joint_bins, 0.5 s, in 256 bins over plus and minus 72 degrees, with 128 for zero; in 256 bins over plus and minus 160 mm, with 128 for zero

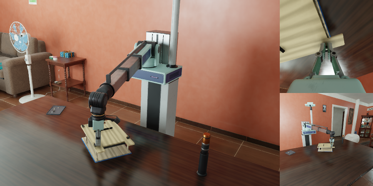R joints -18 84 206 207 -1 -83 65, 884 256 104, 3 -2 -100, 73 68 1, 6. Torso joints 690. Base. Camera 1731 1055 792, -78 -52 -35, -56 83 3

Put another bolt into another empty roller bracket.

128 128 128 128 128 128 128 13 128 128 128 128
